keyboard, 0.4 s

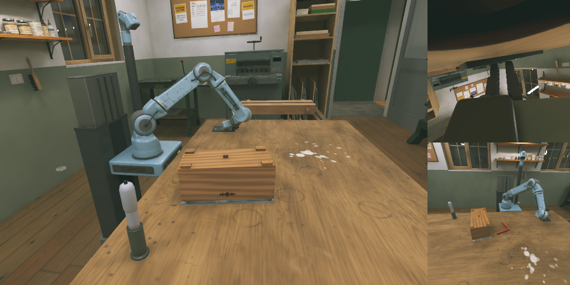R 68 458 1471, -43 59 68, -85 -1 -53, 11. Base. Camera 479, -2 35 94, 100 5 0

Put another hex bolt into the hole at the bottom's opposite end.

> a1 f6 w2
